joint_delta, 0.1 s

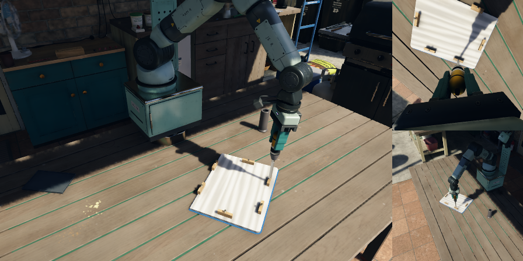R joints -28 44 -11 94 7 46 -47, 484 141 181, -4 -7 -100, -89 46 0, 32. Camera 930 -479 697, -69 47 -55, 56 83 1

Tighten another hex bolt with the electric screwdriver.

R500502500502500497500468
